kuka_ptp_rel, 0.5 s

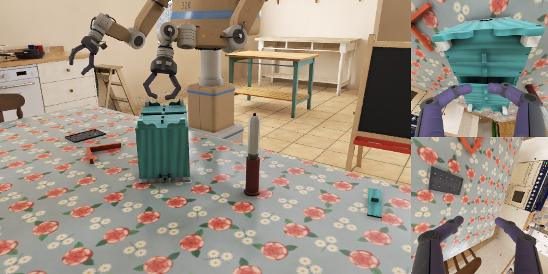R joints 26 18 -2 95 -60 -68 55, 551 -296 297, 66 5 -75, 73 18 66, 58, tips 0 -38 146, 0 37 147. L joints 36 3 -25 71 -10 -87 -15, 547 214 224, 35 16 -92, -66 74 -12, 24, tips 0 21 130, 0 -20 131. Torso joints 678. Base. Camera 1337 1081 494, -72 -61 -33, -64 77 -1

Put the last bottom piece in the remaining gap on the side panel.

R: PTP_REL {A1 0.07, A2 0.03, A3 -0.09, A4 -0.13, A5 0.13, A6 0.05, A7 -0.07}
R: GRIP(58.6)
L: PTP_REL {A1 -5.61, A2 -4.62, A3 15.47, A4 11.24, A5 -8.28, A6 14.08, A7 -6.90}
L: GRIP(23.5)
L: SET_thumb({thumb_x 0.0, thumb_y -1.2, thumb_z -0.1})
SET_base({forward 0.0, left -0.3, turn_left 0.01})
